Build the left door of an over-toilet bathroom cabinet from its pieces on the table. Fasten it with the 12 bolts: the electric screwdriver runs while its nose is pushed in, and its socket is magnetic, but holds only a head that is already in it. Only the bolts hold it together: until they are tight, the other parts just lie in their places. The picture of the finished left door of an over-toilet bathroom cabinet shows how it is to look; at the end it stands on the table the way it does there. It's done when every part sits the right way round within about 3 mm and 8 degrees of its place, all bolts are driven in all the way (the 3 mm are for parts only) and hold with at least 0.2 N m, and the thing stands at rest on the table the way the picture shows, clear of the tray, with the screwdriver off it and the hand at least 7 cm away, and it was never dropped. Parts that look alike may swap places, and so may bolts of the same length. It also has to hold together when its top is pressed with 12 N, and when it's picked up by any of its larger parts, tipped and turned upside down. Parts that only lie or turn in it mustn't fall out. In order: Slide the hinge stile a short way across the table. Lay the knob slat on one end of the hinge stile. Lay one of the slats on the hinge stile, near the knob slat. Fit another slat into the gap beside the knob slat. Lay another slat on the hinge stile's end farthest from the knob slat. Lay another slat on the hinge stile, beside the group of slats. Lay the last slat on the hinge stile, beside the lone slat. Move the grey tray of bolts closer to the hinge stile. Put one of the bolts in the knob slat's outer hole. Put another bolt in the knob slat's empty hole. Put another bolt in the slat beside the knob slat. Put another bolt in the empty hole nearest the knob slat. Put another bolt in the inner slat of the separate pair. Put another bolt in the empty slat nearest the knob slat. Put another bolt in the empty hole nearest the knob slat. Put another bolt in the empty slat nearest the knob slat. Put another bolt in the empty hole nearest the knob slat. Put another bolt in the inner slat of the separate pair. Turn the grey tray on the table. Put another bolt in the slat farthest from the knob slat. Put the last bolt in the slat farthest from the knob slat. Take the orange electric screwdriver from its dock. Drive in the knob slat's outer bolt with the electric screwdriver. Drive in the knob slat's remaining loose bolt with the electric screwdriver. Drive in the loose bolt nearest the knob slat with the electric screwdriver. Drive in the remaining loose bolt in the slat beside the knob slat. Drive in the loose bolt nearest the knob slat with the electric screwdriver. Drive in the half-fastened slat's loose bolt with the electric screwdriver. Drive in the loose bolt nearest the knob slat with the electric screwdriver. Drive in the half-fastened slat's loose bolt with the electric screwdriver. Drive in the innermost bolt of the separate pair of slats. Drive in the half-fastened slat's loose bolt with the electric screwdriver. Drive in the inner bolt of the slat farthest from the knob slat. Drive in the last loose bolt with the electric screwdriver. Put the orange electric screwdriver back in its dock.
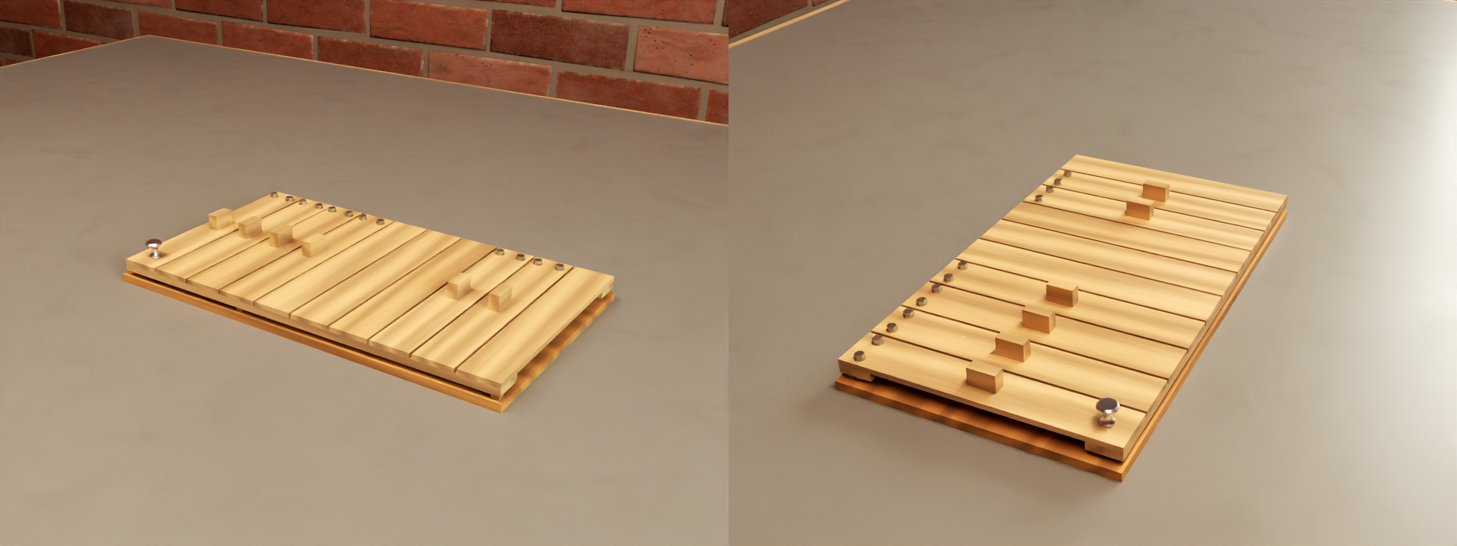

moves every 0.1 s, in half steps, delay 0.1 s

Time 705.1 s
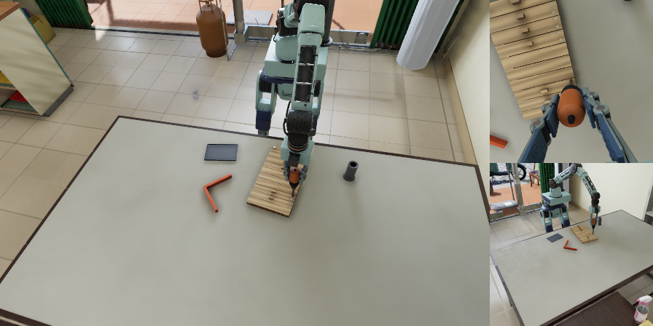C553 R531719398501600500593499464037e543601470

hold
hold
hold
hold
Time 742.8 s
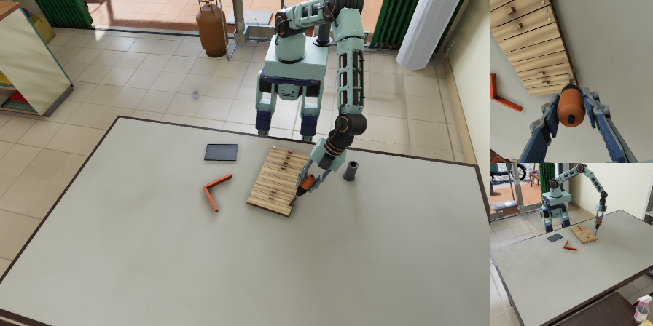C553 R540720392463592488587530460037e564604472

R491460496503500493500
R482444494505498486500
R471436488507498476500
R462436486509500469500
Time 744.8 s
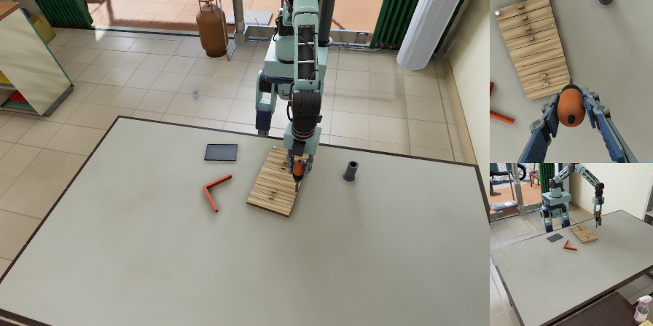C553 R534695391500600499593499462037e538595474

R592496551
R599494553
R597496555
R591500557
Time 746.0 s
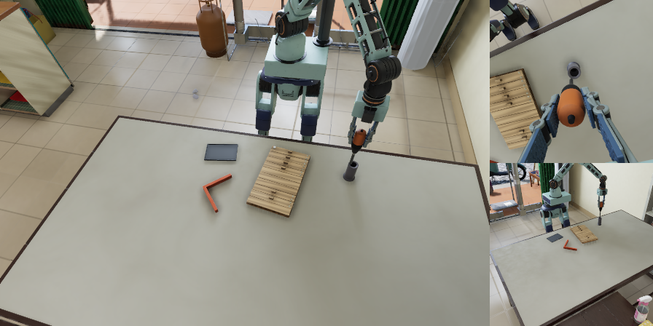C553 R589697421500600499593500462037e561582491

R508550506
R500558502
R496558501
R495558503
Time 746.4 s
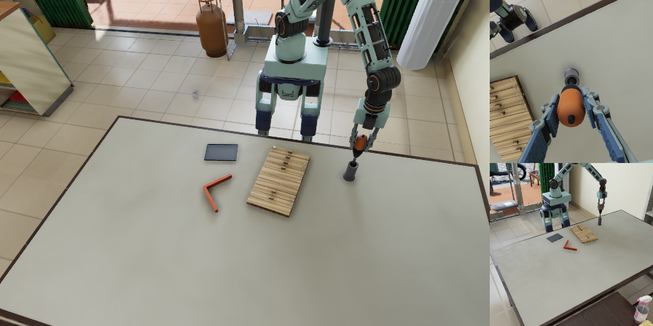C553 R592709422500600500593500462037e564587487

R497548503
R498540500
R500526498
R500516500
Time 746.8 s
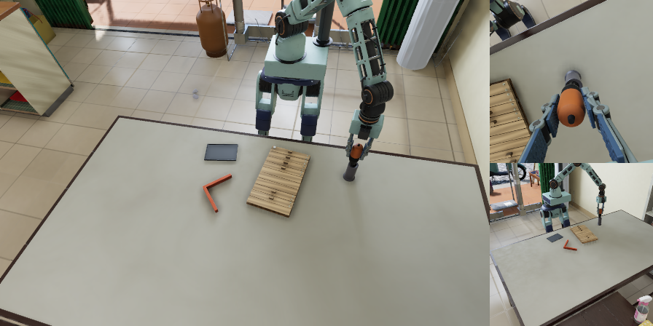C553 R591719423500600500593500462037e566591483

R500518502
R502518500
hold
hold
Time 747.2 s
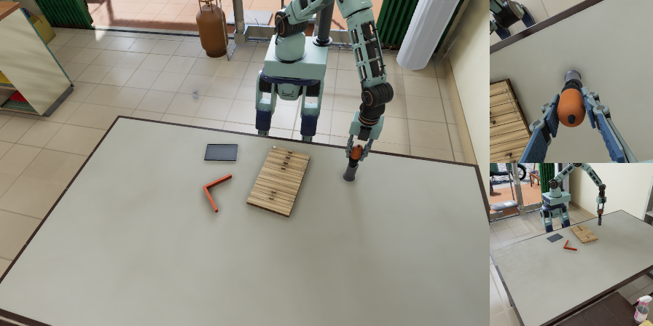C553 R591719423500600500593500462037e566591483

hold
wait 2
R502514500
R502504500
R502500500
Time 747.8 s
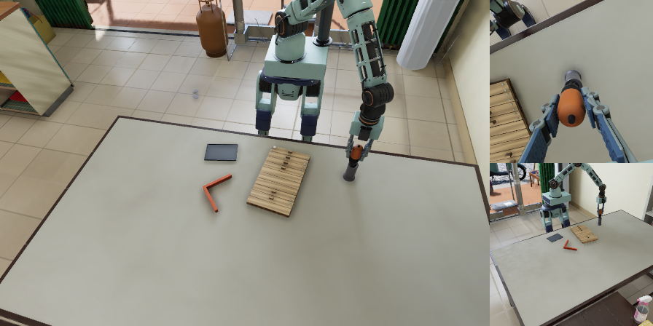C553 R591719423500600500593500462037e566591483

hold
hold
hold
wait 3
R500502500
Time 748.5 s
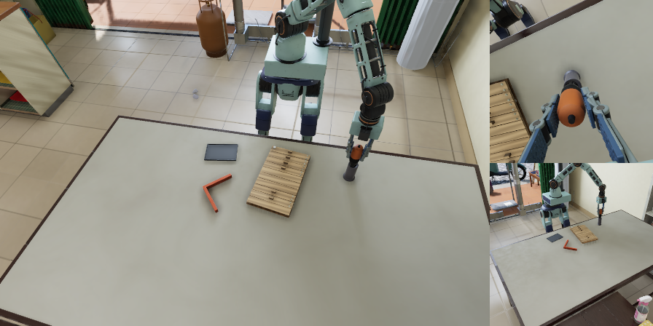C553 R591719422500600499593499462037e566591483

R500502502
hold
R502502500
hold
R500502498
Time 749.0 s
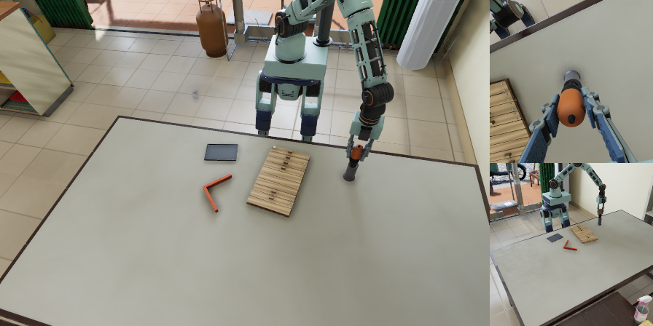C553 R591719422500600500593500462037e566591483

R498502499
R496502501
hold
R499500502
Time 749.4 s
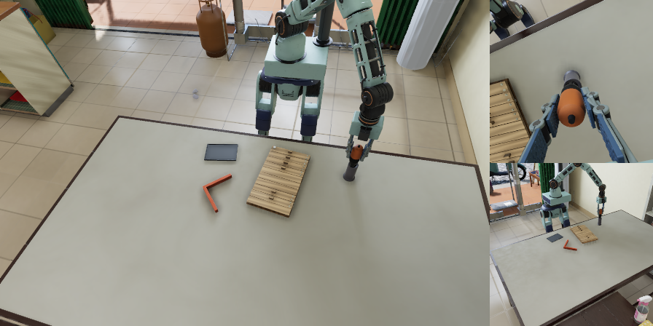C553 R591719422501600499593499462037e566591483

hold
R500502502
R502502501
R504502501
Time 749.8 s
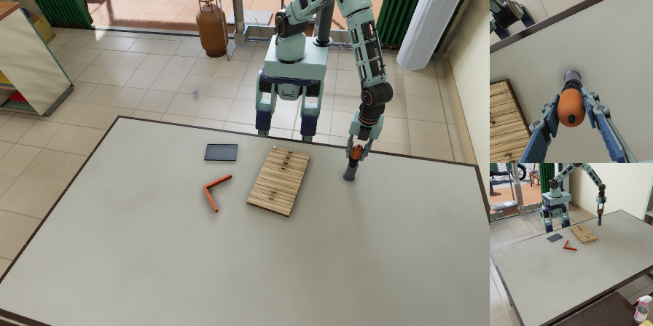C553 R591719423500600499593499462037e566591484

R506502501
hold
R506500499
R505500497
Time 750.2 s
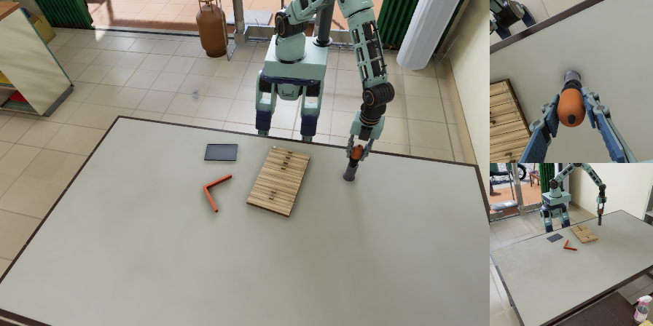C553 R592719423500600500593500462037e566591483

R503502495
hold
R498498500
hold
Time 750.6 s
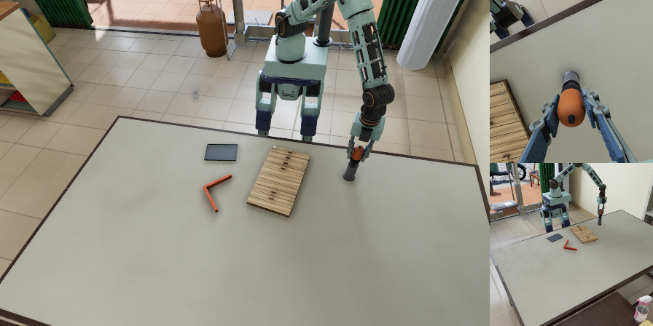C553 R592720422500600500593499462037e566592483

R500500500
R500502500
R500504500
R500502500500500498500
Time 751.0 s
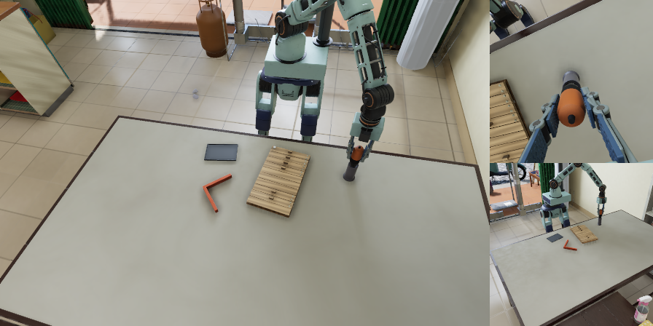C553 R592721422500600500593499462037e566592483

R500502500
R500502500
R500504500
hold
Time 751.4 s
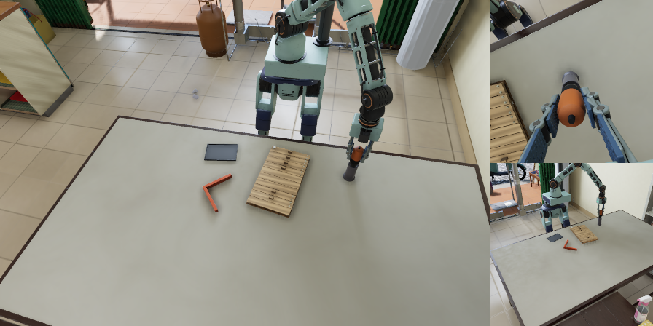C553 R592722422501600500593499462037e566592482

R498502500
R498504500
R500506500502500500500
R500504500
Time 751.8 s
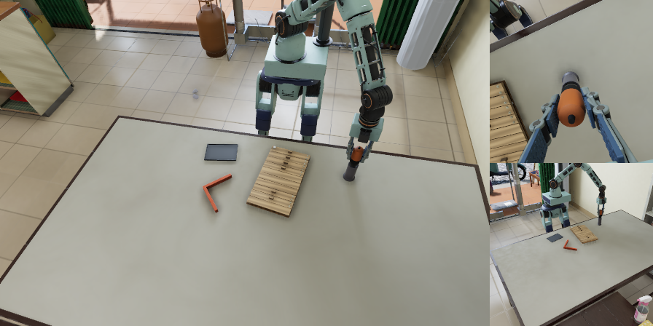C553 R592722422502600500593498462037e566592482

hold
hold
R500502500500500498500
R500498500500500500500
hold
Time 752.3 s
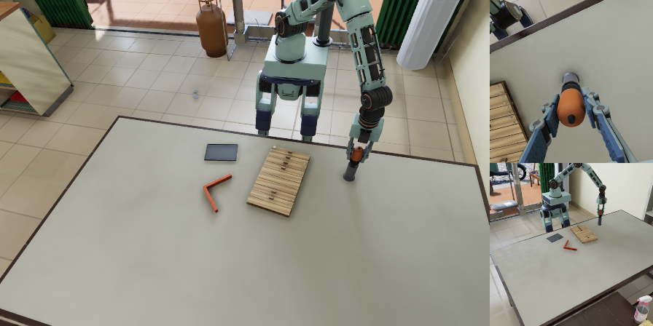C553 R592722422503600500593498462037e565593482

hold
hold
hold
R500500500500500500523
hold
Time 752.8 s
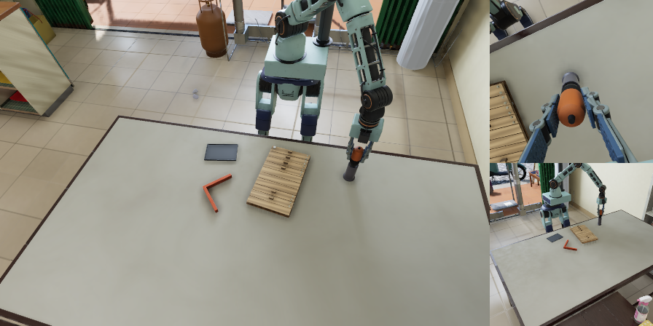C553 R592722422502600500593498462037e566593482

hold
hold
hold
R500494500
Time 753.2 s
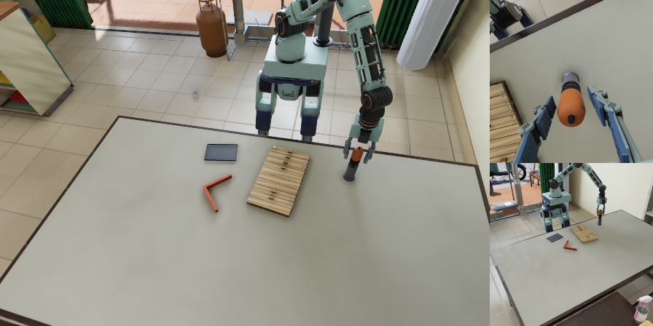C553 R592722422502600500593498462060e566593482

R500482500
R502464500
R502448500
R501430498
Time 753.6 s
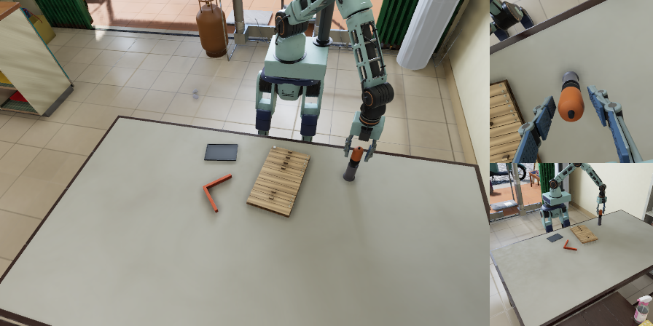C553 R592717422502600500593498462060e565591483

R501420498
R500426500
R500440502
R499460502
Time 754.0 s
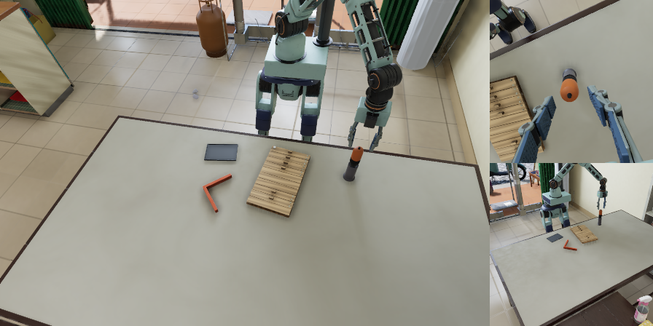C553 R593701422502600500593498462060e562584490

R500474500
hold
hold
R500500500
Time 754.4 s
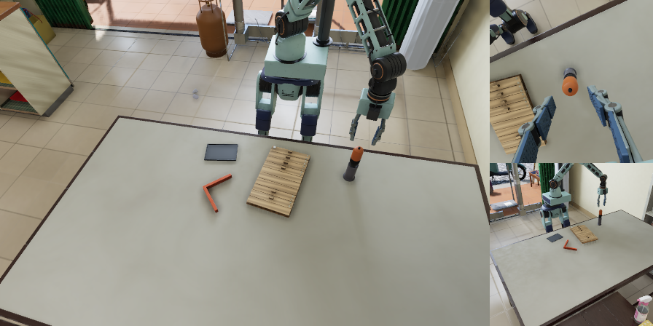C553 R592695422502600500593498462060e561582492

hold
hold
hold
hold
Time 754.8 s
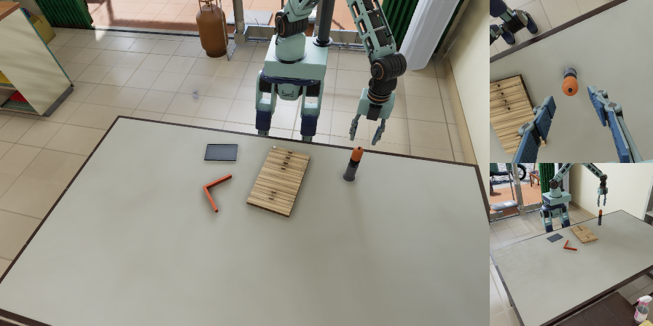C553 R592695422502600500593498462060e561582492

hold
hold
hold
hold
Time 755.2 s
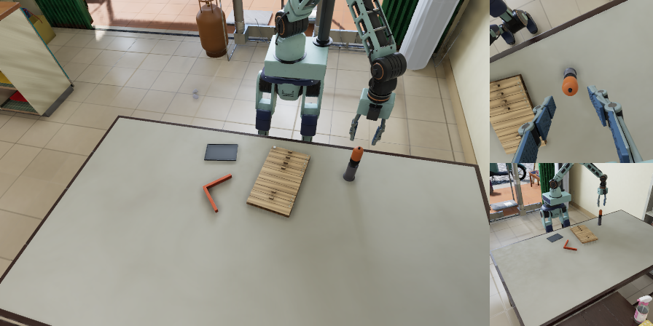C553 R592695422502600500593498462060e561582492

done
